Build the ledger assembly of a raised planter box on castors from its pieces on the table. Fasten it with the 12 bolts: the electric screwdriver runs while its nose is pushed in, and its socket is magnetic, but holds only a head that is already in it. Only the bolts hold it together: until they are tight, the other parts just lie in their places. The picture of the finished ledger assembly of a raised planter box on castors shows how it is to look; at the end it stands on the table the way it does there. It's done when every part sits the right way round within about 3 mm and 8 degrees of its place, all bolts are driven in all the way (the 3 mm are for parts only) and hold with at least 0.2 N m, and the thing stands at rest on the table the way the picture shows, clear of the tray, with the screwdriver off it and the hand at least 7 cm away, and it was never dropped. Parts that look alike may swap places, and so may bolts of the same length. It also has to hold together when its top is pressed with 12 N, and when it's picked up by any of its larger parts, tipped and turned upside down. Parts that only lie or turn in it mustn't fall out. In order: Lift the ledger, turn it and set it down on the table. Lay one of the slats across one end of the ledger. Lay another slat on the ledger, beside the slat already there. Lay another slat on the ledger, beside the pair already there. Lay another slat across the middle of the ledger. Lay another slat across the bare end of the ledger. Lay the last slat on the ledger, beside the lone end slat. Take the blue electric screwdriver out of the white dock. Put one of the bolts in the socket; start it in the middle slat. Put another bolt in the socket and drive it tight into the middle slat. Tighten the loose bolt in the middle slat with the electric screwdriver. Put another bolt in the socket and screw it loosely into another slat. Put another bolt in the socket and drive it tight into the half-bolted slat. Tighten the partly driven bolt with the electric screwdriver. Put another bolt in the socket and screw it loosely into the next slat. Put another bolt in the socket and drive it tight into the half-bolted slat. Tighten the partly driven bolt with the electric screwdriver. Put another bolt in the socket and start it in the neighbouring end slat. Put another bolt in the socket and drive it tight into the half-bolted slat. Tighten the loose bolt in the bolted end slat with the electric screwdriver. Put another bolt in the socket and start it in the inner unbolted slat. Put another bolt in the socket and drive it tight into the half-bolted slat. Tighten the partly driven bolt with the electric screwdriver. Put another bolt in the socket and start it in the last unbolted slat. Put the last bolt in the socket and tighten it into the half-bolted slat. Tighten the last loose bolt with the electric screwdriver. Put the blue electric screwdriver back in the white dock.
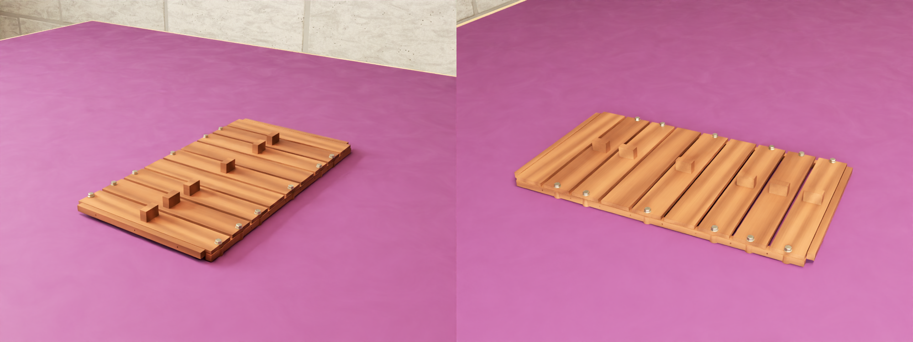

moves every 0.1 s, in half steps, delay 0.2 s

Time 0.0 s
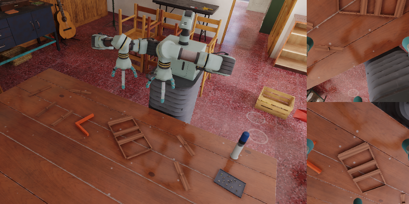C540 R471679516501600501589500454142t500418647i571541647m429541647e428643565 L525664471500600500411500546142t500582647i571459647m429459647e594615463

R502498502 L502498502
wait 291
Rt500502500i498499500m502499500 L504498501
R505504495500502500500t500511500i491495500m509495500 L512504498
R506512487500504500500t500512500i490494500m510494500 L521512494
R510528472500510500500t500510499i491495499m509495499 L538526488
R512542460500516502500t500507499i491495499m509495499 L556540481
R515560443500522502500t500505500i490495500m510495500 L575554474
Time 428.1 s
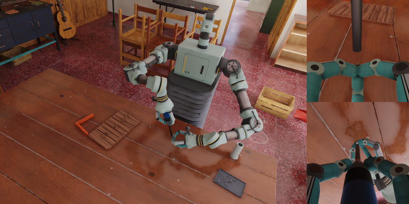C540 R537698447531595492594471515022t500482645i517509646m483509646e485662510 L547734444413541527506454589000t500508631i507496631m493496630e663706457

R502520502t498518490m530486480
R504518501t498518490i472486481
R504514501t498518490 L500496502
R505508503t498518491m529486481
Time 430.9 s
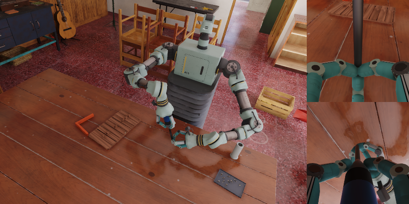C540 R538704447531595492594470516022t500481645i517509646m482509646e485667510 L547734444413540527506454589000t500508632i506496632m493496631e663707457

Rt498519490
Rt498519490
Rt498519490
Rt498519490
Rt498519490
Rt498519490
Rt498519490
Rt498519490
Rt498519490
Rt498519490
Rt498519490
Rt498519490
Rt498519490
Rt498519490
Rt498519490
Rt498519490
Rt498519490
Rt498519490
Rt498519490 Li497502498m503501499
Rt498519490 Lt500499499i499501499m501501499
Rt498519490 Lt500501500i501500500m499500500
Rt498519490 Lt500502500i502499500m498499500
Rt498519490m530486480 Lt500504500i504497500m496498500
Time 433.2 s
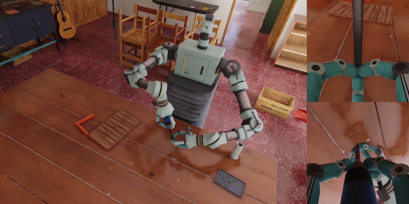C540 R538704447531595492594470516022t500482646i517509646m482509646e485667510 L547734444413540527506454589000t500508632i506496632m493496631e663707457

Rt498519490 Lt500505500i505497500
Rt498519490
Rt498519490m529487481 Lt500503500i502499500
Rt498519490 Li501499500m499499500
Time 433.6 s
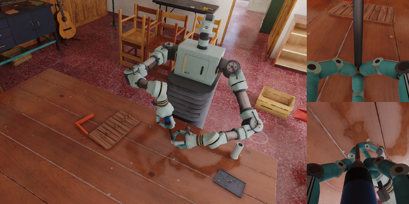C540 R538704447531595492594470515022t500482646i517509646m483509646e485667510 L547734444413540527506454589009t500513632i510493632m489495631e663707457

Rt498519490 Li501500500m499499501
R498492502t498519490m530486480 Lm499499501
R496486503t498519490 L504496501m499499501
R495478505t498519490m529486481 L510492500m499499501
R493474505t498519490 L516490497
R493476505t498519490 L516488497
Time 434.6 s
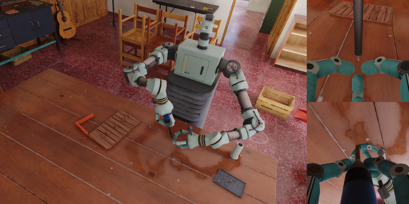C540 R537701447531595492594470516022t500482646i517509646m483509646e485665510 L550733443413541527506454589013t500515632i512493632m487493632e665706457

R501494504t498519490
Rt498519490
Rt498519490
Rt498519490
Rt498519490
Rt498519490
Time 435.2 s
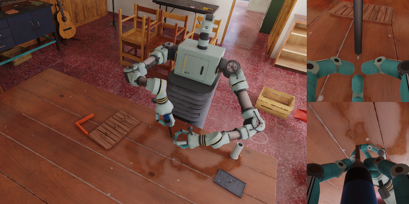C540 R537701447531595492594470516022t500482646i517509646m483509646e485665510 L550733443413541527506454589013t500515632i512493632m487493632e666706457

Rt498519490
Rt498519490
Rt498519490
Rt498519490
Rt498519490
Rt498519490
Rt498519490
Rt498519490
Rt498519490
Rt498519490
Rt498519490
Rt498519490
Rt498519490
Rt498519490
Rt498519490
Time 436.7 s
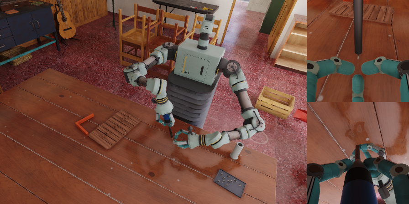C540 R537701447531595492594470516022t500482646i517509646m483509646e485665510 L550733443413541527506454589013t500515632i512493632m487493632e666706457

Rt498519490
Rt498519490
Rt498519490
Rt498519490
Rt498519490
Rt498519490
Rt498519490
Rt498519490
Rt498519490
Rt498519490
Rt498519490
Rt498519490
Rt498519490
Rt498519490
Rt498519490
Rt498519490i472487482
Rt498519490
Rt498519490
Rt498519490
Rt498519490
Rt498519490
Rt498519490
Rt498519490
Rt498519490
Rt498519490
Rt498519490
Rt498519490
Rt498519490
Rt498519490
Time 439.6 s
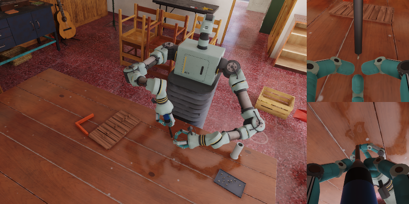C540 R537701447531595492594470516022t500482646i517509646m483509646e485665510 L550733443413541527506454589013t500515632i512493632m487493632e666706457

Rt498519490
Rt498519490
Rt498519490
Rt498519490
Rt498519490
Rt498519490
Rt498519490
Rt498519490
Rt498519490
Rt498519490
Rt498519490
Rt498519490
Rt498519490i472486482
Rt498519490
Rt498519490
Rt498519490
Rt498519490
Rt498519490
Rt498519490
Rt498519490
Rt498519490
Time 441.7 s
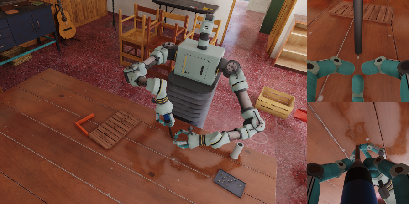C540 R537701447531595492594470516022t500482646i517509646m483509646e485665510 L550733443413541527506454589013t500515632i512493632m487493632e666706457

Rt498519490
Rt498519490
Rt498519490
Rt498519490
Rt498519490
Rt498519490
Rt498519490
Rt498519490
R497496505t498519490 L500496502
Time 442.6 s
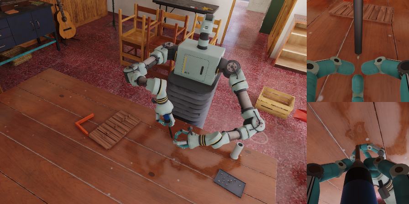C540 R537701447531595492594470516022t500482646i517509646m483509646e485665510 L550733443413541527506454589013t500515632i512493632m487493632e666706457

R489496508498498502500t498519490 L510496496501498496500
R476498514499492504500t498519490 L521498491506496489500
R453500524497484507500t498519490 L537498478513490480500
R433500535495476509500t498519490 L554498469519486470500
R410502545494470511500t498519490 L570498456526480461500
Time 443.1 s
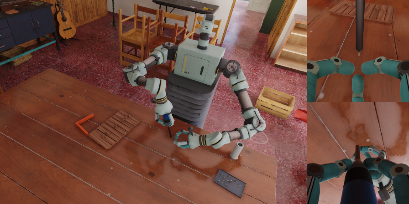C540 R536701448530595492594471517022t500482646i517509646m483509646e484664511 L552733442413542527504453588013t500515632i512493632m487493632e666705457

R397502553494464511500t498519490 L581500450529474457500
R389504555494460513500t498519490 L588500445531470452500
R388506557494458513500t498519490m530486481 L592502442529466453500
R390506557494458513500t498519490 L594502442527464453500
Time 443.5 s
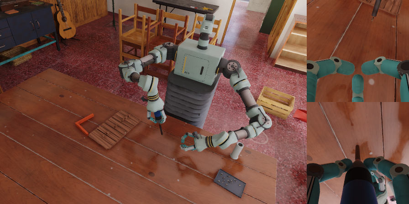C540 R522702454526596493592477533022t500482646i517509646m483509646e475662519 L563733435420555525485442580013t500515632i512493632m487493632e671697454

R390506557494458513500t498519490e454488564 L594502442525462453500
R391506554496458513500t498519490 L592502442523462454500
R391506554496458513500t498519490 L590502443523460454500
R389504555498458512500t498519490 L590500443519458454500
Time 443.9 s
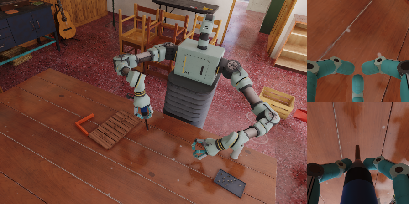C540 R503704463520598495582486556022t500482646i517509646m483509646e466659531 L579735424433572520453438563013t500515632i512493632m487493632e677687452

R389502555498458512500t498519490 L590500443517456455500
R389504555498458512500t498519490 L590500443513454457500
R389506555498458512500t498519490 L590502443511452458500
R389506555500458512500t498519490 L590502443509450458500
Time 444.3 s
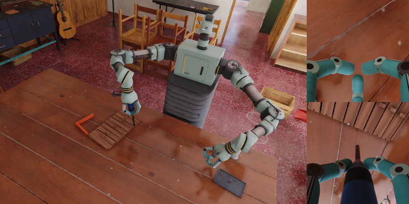C540 R484705472514599498566492575022t500482646i517509646m483509646e459656542 L595736414450585516424448540013t500515632i512493632m487493632e678679451

R389506555500458512500t498519490i472487482 L590504443507450458500
R391506552502458512500t498519490 L590504443503448459500
R395508550502460512500t498519490m529486481 L590504443499448460500
R410512543502466510500t498519490 L588506445498450462500
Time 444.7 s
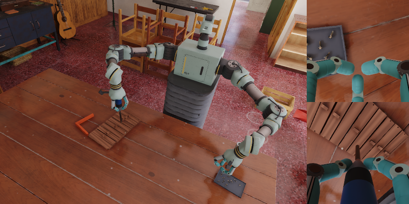C540 R464707481508600500546497589022t500482645i517509646m483509646e456653552 L611737404469595510406468512013t500515632i512493632m487493632e678674449

R429518536501472508500t498519490 L585508448496452466500
R453522524501480506500t498519490 L570512456495460472500
R474524514t498519490 L553516465494468477500
R491518508t498519490 L533516478495480485500
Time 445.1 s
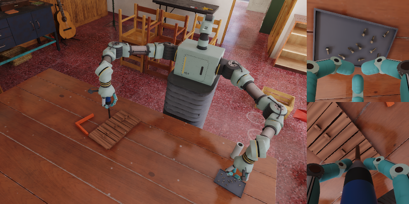C540 R448710488502600501526498596022t500482645i517509646m483509646e454652559 L627739393489599504402490483013t500515632i512493632m487493632e676671448

R499512504t498519490 L520514489496488490500
R501504504t498519490 L510508498
Rt498519490
R502496502t498519490
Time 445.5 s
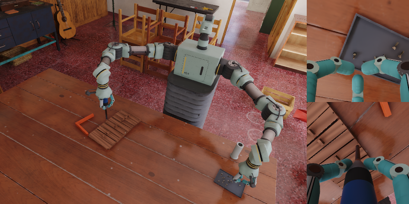C540 R444714490500600502522498598022t500482645i517509646m483509646e453654560 L635742388500600500405500468013t500515632i512493632m487493632e674671447

Rt498519490
Rt498519490
Rt498519490 L500498502
Rt498519490
Rt498519490
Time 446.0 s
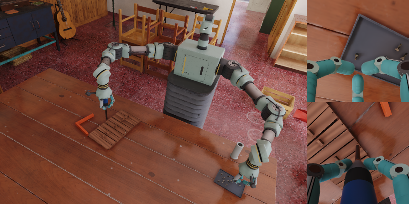C540 R444715490500600502522498598022t500482645i517509646m483509646e453654560 L635743388500600500406500467013t500515632i512493632m487493632e674671447

Rt498518490
Rt498518490
Rt498519490
Rt498518490
Rt498518490
Rt498518490
Rt498518490
Rt498518490
Rt498518490
Rt498518490
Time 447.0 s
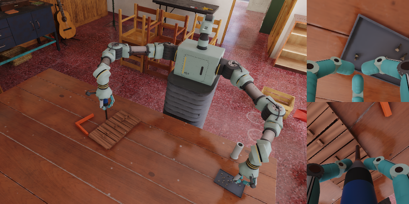C540 R444715490500600502522498598022t500482645i517509646m483509646e453654560 L635743388500600500406500467013t500515632i512493632m487493632e674671447

Rt498518490
Rt498518490
Rt498518490
Rt498518490
Rt498518490
Rt498518490
Rt498518490
Rt498518490m529486480
Rt498518490
Rt498518491
Rt498518491m529486481
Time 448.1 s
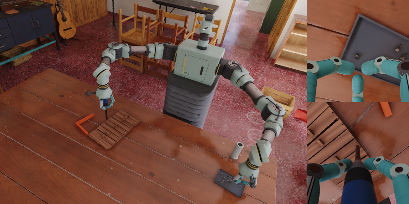C540 R444715490500600502522498598022t500482645i517509646m483509646e453654560 L635743388500600500406500467013t500515632i512493632m487493632e674671447

Rt498518490
Rt498518490
Rt498518490m529486480
Rt498518490
Rt498518490
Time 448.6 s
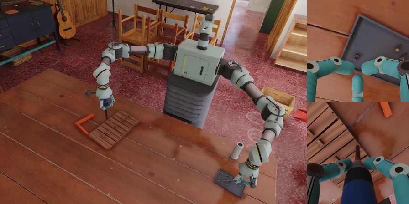C540 R444715490500600502522498598022t500482645i517509646m483509646e453654560 L635743388500600500406500467013t500515632i512493632m487493632e674671447

Rt498518491
Rt498518491
Rt498518491
Rt498518490
Rt498518490
Rt498518490
Rt498518490
Rt498518491
Rt498518491
Rt498518491
Rt498518490
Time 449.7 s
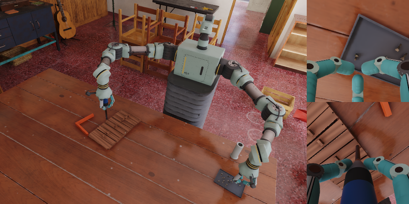C540 R444715490500600502522498598022t500482645i517509646m483509646e453654560 L635743388500600500406500467013t500515632i512493632m487493632e674671447

Rt498518490
Rt498518490
Rt498518490
Rt498518490
Rt498518490i472487482
Rt498518490
Rt498518491
Rt498518491
